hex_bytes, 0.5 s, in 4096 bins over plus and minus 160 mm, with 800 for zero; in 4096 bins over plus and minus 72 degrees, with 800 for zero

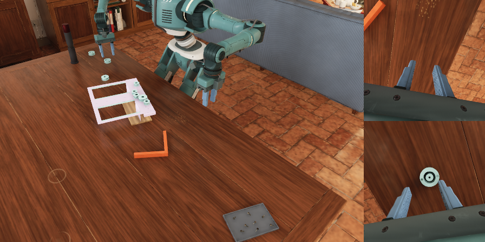R -436 753 1544, 9 98 -17, -86 -1 -51, 55. L 123 632 896, -1 100 0, 73 0 69, 35. Base. Camera 1554, 1 64 77, 100 -2 0

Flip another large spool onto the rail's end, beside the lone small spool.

9A887B85B8306F26E3802800800800800800800ADC800800800
